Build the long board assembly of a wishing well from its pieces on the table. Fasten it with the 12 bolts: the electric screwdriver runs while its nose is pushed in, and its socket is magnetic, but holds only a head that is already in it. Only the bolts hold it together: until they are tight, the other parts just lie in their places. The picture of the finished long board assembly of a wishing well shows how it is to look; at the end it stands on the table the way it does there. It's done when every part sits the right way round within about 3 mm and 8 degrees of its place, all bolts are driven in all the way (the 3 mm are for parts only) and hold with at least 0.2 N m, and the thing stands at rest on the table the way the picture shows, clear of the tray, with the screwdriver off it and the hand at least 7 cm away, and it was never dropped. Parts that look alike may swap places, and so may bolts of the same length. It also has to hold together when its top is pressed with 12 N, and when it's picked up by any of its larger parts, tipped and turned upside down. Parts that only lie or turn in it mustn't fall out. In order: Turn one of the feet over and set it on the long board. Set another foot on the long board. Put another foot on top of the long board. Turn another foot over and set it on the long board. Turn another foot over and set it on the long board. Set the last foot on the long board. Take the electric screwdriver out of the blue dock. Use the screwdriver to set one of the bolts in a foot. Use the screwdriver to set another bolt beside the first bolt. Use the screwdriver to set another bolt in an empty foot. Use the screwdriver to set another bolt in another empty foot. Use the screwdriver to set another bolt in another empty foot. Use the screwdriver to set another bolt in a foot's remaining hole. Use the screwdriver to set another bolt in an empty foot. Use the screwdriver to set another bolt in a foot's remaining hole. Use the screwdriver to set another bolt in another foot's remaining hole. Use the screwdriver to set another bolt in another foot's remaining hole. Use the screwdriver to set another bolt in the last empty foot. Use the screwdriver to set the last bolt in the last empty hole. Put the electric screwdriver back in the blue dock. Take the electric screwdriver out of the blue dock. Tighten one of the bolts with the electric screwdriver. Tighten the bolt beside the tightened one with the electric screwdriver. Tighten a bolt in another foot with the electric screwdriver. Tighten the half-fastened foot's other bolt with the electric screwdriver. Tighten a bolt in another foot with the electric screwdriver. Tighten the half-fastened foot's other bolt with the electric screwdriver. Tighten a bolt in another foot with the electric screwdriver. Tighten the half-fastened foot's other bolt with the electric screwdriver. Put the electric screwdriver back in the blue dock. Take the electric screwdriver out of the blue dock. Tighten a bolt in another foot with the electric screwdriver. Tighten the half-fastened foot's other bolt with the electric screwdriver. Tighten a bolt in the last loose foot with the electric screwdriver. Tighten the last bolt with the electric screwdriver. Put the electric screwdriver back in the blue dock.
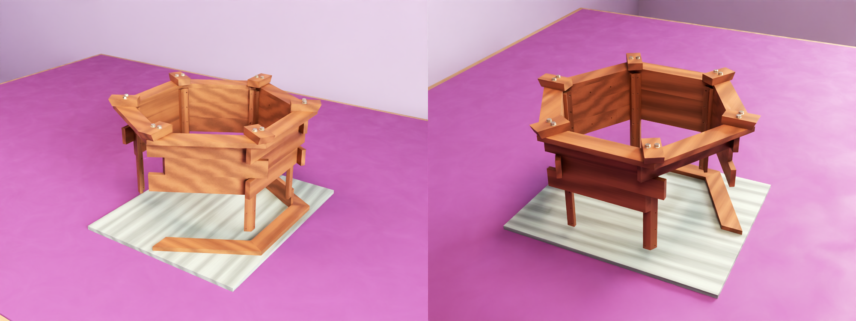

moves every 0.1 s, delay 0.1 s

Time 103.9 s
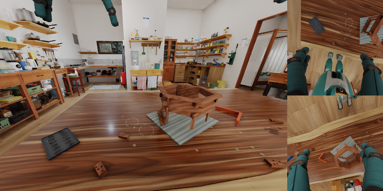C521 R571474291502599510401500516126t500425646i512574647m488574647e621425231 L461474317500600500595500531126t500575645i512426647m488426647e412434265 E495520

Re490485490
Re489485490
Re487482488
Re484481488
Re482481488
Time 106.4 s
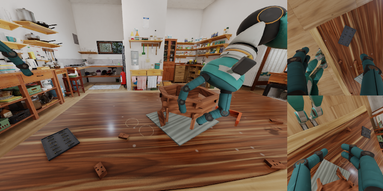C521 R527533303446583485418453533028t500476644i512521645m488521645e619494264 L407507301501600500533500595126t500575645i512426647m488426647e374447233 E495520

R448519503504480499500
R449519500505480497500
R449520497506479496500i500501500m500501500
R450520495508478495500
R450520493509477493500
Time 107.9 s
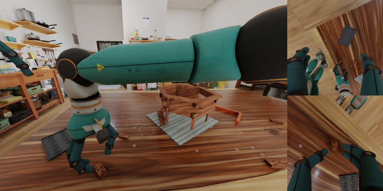C521 R467562295500600499433499425038t500472646i512527647m488527647e541496286 L407507301501600500533500595126t500575645i512426647m488426647e374447233 E495520

R500509500
R500503500500500500500
hold
hold
hold
hold
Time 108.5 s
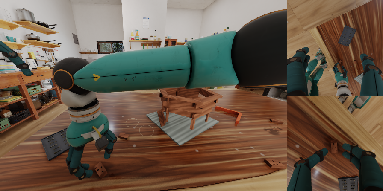C521 R466566295500600500434500425038t500472646i512527647m488527647e540498285 L407507301501600500533500595126t500575645i512426647m488426647e374447233 E495520

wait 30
Rt500502500i500498500m500498500
R500503501t500503499
R500508502t500508498i500495499m500495499
R500513503t500512497i500491498m500491498
R500515503t500512497i500491498m500491498
R500514502t500496502i500501501m500501501
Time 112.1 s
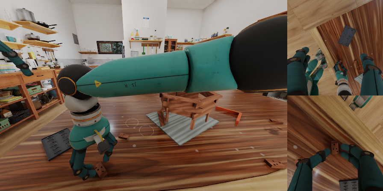C521 R467570296500600500434500425022t500482644i512521645m488521645e539499284 L407507301501600500533500595126t500575645i512426647m488426647e374447233 E495520

R501512501t500492502
R500510500
R500508500
R500505500
hold
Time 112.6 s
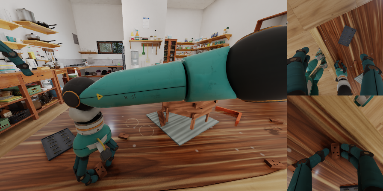C521 R467575296500600500434500425030t500476645i512523647m488523647e539502283 L407507301501600500533500595126t500575645i512426647m488426647e374447233 E495520

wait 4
R500501500
R500502500
R500503500
R500503500
R500504500m500501500
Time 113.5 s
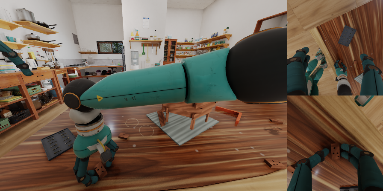C521 R466576296500600500434500425030t500476645i512523647m488523647e538503282 L407507301501600500533500595126t500575645i512426647m488426647e374447233 E495520

Rt500504500i500495500m500495500
R500503500
hold
R501503501t500505500i500495500m500495500
Rt500505500i500495500m500495500
Rt500505500i500494500m500494500
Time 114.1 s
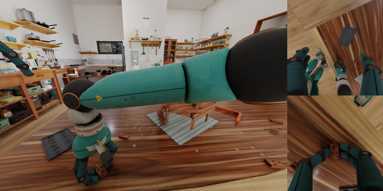C521 R466576296500600499434499425024t500479645i512520647m488520647e538503282 L407507301501600500533500595126t500575645i512426647m488426647e374447234 E495520

R502503502t500505500m500494500
Rt500502500i500493499m500493499
R502503503501500499500i500497499m500497499
Rt500506498i500494498m500493498
Rt500511495i500491496m500490496
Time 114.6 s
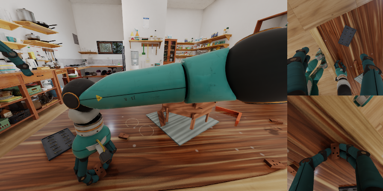C521 R466576296499600500434499425019t500482646i512518647m488518647e538503282 L407507301501600500533500595126t500575645i512426647m488426647e374447234 E495520

R502503502t500514495i500488496m500488496
Rt500513495i500489496
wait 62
Rt500513494
hold
hold
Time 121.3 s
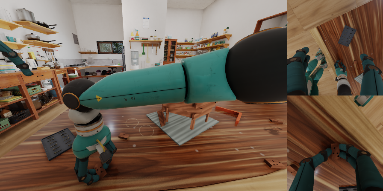C521 R466576296500600500434500425016t500484645i512517647m488517647e538503282 L407507301501600500533500595126t500575645i512426647m488426647e374447234 E495520

hold
Rt500512495
hold
hold
hold
hold
hold
hold
hold
hold
hold
hold
hold
hold
hold
hold
hold
hold
hold
hold
Rm500488496
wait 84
R502499501500499500500 L503504499500499501500t500492500i500509500m500509500
R502492501500496500500 L507509497500497501500t500488500i500512500m500512500
R500489500500490499500 L509512496501492503500t500489500i500511500m500511500
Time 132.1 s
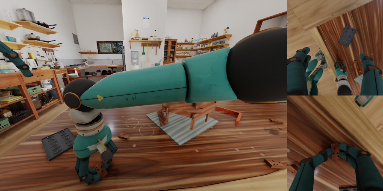C521 R467575296500600500435499424016t500484645i512517647m488517647e539502282 L408508301500600500532500595123t500571646i512431647m488431647e374447234 E495520

R500492500500481498500 L509512495501486506500t500491499i500511499m500511499
R499496500499475498500 L508512495501481508500t500493500i500511500m500511500
R499497500499473498500 L507512495501477508500t500494500i500511500m500511500
R499497500499472498500 L507512496501477509500t500494500i500512500m500512500e509497513
R499497500499472498500 L508512496500477509500t500493500i500512500m500512500
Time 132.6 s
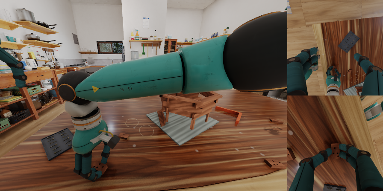C521 R466572296503600499470500404016t500484645i512517647m488517647e537499283 L412515298488599500500500600092t500557646i512448647m488448647e376447237 E495520

R500497500499472497500 L509511496499476509500t500493500i500512500m500512500
R500497500500472497500 L509513496497476509500t500492500i500512500m500512500
R499496499500472497500 L509512497497477509500t500491500i500512500m500512500
R499497498501472497500 L509513496496476508500t500491500i500512500m500512500
R499497499501472497500 L508512496496476508500t500491500i500505500m500505500
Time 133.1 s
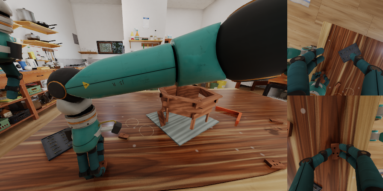C521 R466570296508600502523500403016t500484645i512517647m488517647e534495283 L416521296473596487457500590064t500546646i512466647m488466647e383448247 E495520

R499497499501472497500 L508512496495476508500t500490500i500505500m500505500
R500497498502472496500 L508512496494477507500t500488500
R499497498502473497500 L508513496494477506500t500498499
R498497498503473497500 L508513497493477506500t500490498i500510498m500510498e516508516
R499497498504473497500 L507512497492477505500t500482495i500516496m500516496
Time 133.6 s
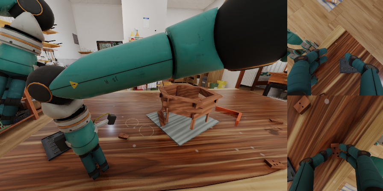C521 R466568295511599510569500427016t500484645i512517647m488517647e532491284 L421528293472589464422500562045t500534645i512472647m488472647e391453258 E495520

R499497498504472497500 L507512497492477505500t500480495i500515496m500515496
R499498498504472497500 L506513497492476504500t500502501i500493501m500493501
R499498497505473497500 L506513497492476503500
R499497497505473498500 L506512497491477502500t500511504
R499497497505473499500 L506512497491477502500
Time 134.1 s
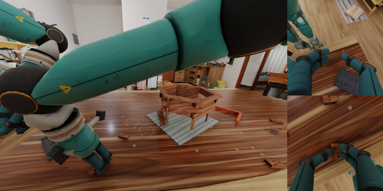C521 R465567294507597524596500471016t500484645i512517647m488517647e532487285 L425534291487580441403501523034t500527644i512475646m488475646e398460264 E495520

R499497497506473499500 L505513497491477501500
R499498497507473500500 L505513496491477500500
R498498496507473501500 L505513496491476499500
R498499496507474502500 L505513496492477498500
R498499496508473502500 L505512495492477498500
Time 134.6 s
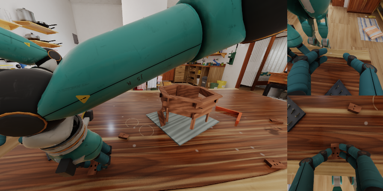C521 R464565293491593536598500522016t500484645i512517647m488517647e536482287 L428540289516568428402500479040t500529646i512472646m488472646e398470266 E495520

R499499496508473503500 L506512494492477497500
R499499496508474504500 L506512494492477496500
R500499496508474506500 L506513495492476495500
R499500496507474507500 L505513495493477494500
R499500497507475508500 L505512494493477494500
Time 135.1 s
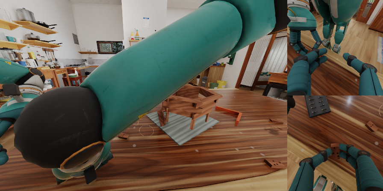C521 R463564291464585539574500567016t500484645i512517647m488517647e544479290 L433547286552555434421500439040t500529646i512472646m488472646e392478261 E495520

R500501497507475509500 L505512493494477494500
R499501496507475511500t500512496 L505513493495476493500
R498501496506476512500e537521498 L506513493495476492500
R498502496505476513500e546539492 L506513494495476492500
R498502497505477515500e547546486 L507512494497477492500
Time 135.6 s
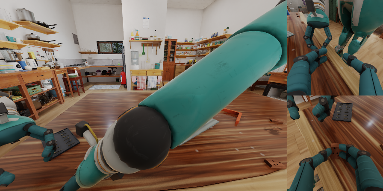C521 R461565288434571525536501593016t500483645i512517647m488517647e560484291 L437553283582539458455500411040t500529646i512472646m488472646e381485249 E495520

R499503498504478517500i500490497 L507513493497477491500
R498502498503478518500t500513495 L506513494498476491500
R497504498501479519500 L504514494499476491500
R497506498500480521500e501520492 L503514494500478491500
R497506497498483521500 L504513494500480492500
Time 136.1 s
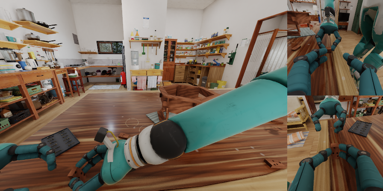C521 R460566286411544495495501600016t500483645i512517647m488516647e577502285 L440560281597523497497500400040t500529646i512472646m488472646e372492233 E495520

R497505498497486519500e483513497 L504511495501482493500
R498505498497488516500e477510499 L502510496501484494500
R498505499497491515500e477511497 L501511496501487495500
R498508498498494510500 L501512498501491496500
R498510497499498505500e485507497 L502512500
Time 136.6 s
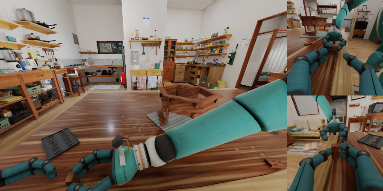C521 R458568285405514473473501596016t500483645i512517647m488516647e568509283 L442566280596512526526500404040t500529646i512472646m488472646e369499221 E495520

R499509498 L501509500
R499505500 L500505500
R500502500
hold
hold
hold
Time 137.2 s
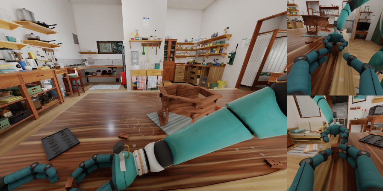C521 R458571284405512472472500596016t500483645i512517647m488516647e563512281 L442569280595511528528500404040t500529646i512472646m488472646e371503220 E495520

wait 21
R500501500t500510496i500492498m500491497
R500502500t500508497i500494499m500493498e496498501
R500503500t500507497i500495498m500494498
R499503500t500506497i500495498
R500503499t500505498i500496498m500495498e494498502
R500503500i500497499
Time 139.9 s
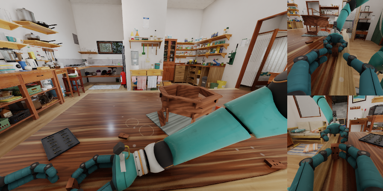C521 R458573284405512472472500596017t500483645i512517647m488517647e562512281 L442569280595511528528500404040t500529646i512472646m488472646e371503220 E495520

R500503501t500505499m500496499
R500504500e495499501
R500500500t500503499i500498499m500498499e500500500
Rt500501500i500499500m500499500
Rt500499500i500501500m500501500
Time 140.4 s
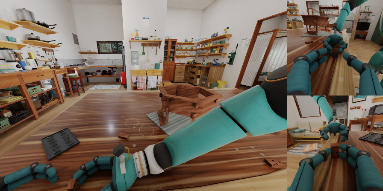C521 R458573284405512472472500596018t500482646i512517647m488517647e560511282 L442569280595511528528500404040t500529646i512472646m488472646e370503220 E495520

Rt500497500i500503500m500503500
Rt500496500i500504500m500504500
Rt500493500i500507500m500507500
hold
R504500501
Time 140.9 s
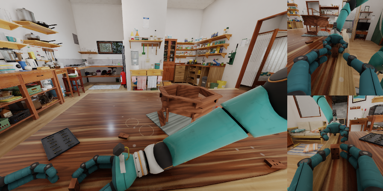C521 R458573284405512472472500596026t500478646i512521647m488521647e560511282 L442569280595511528528500404040t500529646i512472646m488472646e371503220 E495520

R508499502
R515496504
R521493506
R529489508
R534486509
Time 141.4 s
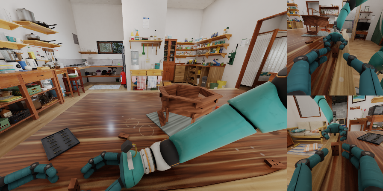C521 R464572286405512472472500596034t500474646i512525647m488525647e565509283 L442569280595511528528500404040t500529646i512472646m488472646e371503220 E495520

R524489506
hold
R500500500
hold
R500500500
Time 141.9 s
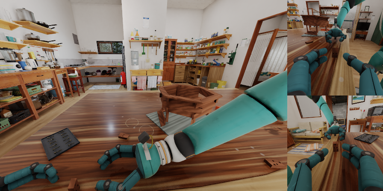C521 R473568289405512472472500596034t500474646i512525647m488525647e573504285 L442569280595511528528500404040t500529646i512472646m488472646e371503220 E495520

hold
hold
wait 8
L503502500t500499499
L508505501500499501500t500495499i500503500m500503500
L514507503t500492498i500505499m500505499
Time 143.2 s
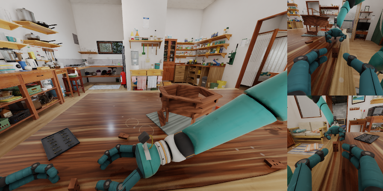C521 R473568289405512472472500596034t500474646i512525647m488525647e573504284 L443570280595511528528500404040t500529645i512472646m488472646e371504220 E495520

L518508504499499501500t500490498i500507499m500507499
L518507504499499501500t500491498i500507499m500507499
L516505504t500493499i500506499m500506499
L512503504500500501500t500506502i500498501m500498501
L510502503
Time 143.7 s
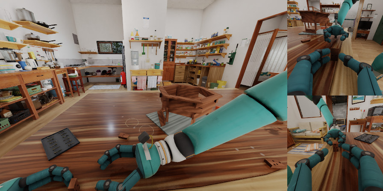C521 R473568289405512472472500596034t500474646i512525647m488525647e573504285 L451573282595513529530500404019t500517643i512480645m488480645e373508223 E495520

L506502502
L503501501
hold
Lt500496500i500504500m500504500
hold
Lt500495500i500504500m500504500
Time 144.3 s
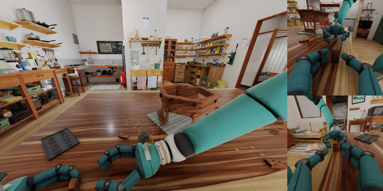C521 R473568289405512472472500596034t500474646i512525647m488525647e573504284 L454574283595513529529500404031t500524645i512477646m488477646e374509224 E495520

Lt500496500i500504500m500504500
Lt500496500i500504500m500504500
Lt500496500i500504500m500504500
Lt500501500i500505500m500505500
Lt500498499i500501499m500501499
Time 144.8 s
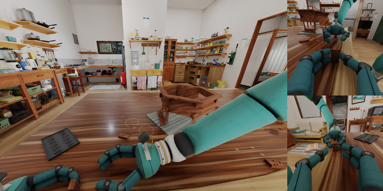C521 R473568289405512472472500596034t500474646i512525647m488525647e573504284 L454574283595513529529500404019t500518646i512482647m488482647e374509224 E495520

Lt500494498i500503499m500503499
Lt500489496i500505498m500505498
Li500506498m500506498
Li500507498m500507498
hold
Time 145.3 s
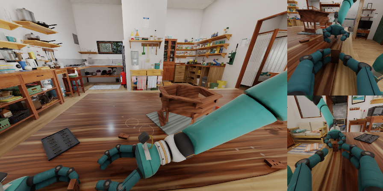C521 R473568289405512472472500596034t500474646i512525647m488525647e573504284 L454574283595513529529500404017t500517645i512483646m488483646e374509224 E495520

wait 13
R500499500 L500499501
R500491500 L500491500
R500481500 L500479500
R500470500 L499466500
R499463500 L499456500m500508497
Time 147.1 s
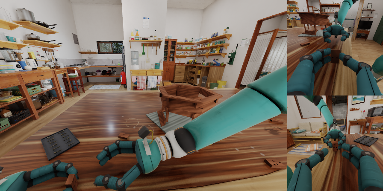C521 R473562289405512472472500596034t500474646i512525647m488525647e575500285 L454567283595513529529500404017t500517645i512483646m488483646e372505223 E495520

R499457501 L500449499
R499454500 L500448499
R500455500 L500450500
R500458500 L500452501m500507498
R500463500 L501457501
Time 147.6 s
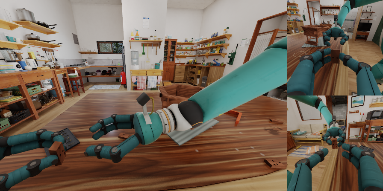C521 R473539289405512472472500596034t500474646i512525647m488525647e582484288 L453541283595514529530500404017t500517645i512483646m488483646e365487219 E495520

R500466499 L501462501
R501472499 L501468500i500507497
R500477499 L500474500
R500487500 L500485500
R500495501
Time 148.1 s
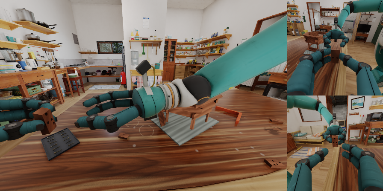C521 R473523288405512472472500596034t500474646i512525647m488525647e586471288 L454523283595514529529500404017t500517645i512483646m488483646e363474215 E495520

R500499500 L500499500i500507498
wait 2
Lt500492498
B501498500
B503494500
B505490500
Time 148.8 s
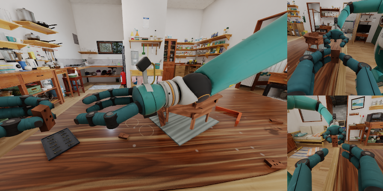C521 R473522288405512472472500596034t500474646i512525647m488525647e586470288 L454522283595513529529500404017t500517645i512483646m488483646e363473214 E495520

Lt500491497 B508486500
B510482500
L500500501 B512477500
B514474500
B515471500
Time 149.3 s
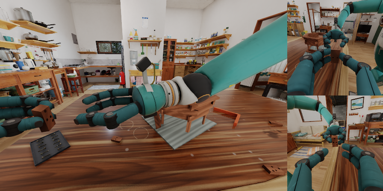C521 R473522288405512472472500596034t500474646i512525647m488525647e587470288 L454522283595513529529500404017t500517645i512483646m488483646e364473214 E495520

B516469500
B518466501
B519465501
B519464500
B519463500
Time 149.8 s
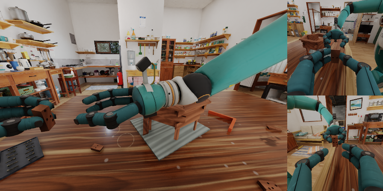C521 R473522288405512472472500596034t500474646i512525647m488525647e586470288 L454522283595513529529500404017t500517645i512483646m488483646e363473214 E495520

B520462500
B520462500
B520463500
B519464500
B517467500
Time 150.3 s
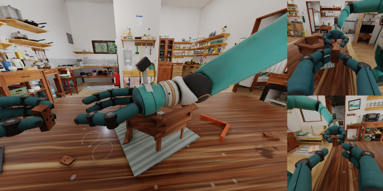C521 R473522288405512472472500596034t500474646i512525647m488525647e586470288 L454522283595514529529500404017t500517645i512483646m488483646e363473214 E495520

B516469500
B515471501
B514474501
B512478500
B510482500
